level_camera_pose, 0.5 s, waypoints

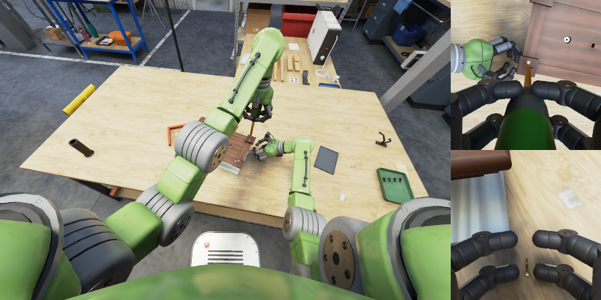R 162 696 457, -58 71 41, 58 0 82, 12, tips 18 -14 131, 18 14 130, -18 15 130, -18 -15 130. L 116 452 445, 3 100 -1, -96 3 29, 6, tips 19 11 129, 18 -11 130, -18 -7 129, -18 10 129. Base. Camera 726, 0 84 54, 100 0 0
R540674364442571541558500582012t500500500i500500500m500500500r500500500 L529613361503600499404503529006t500500500i500500500m500500500r500500500 B500500500

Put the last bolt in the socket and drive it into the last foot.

L529613361503600499404503529000t499490493i499523479m499517488r499476479
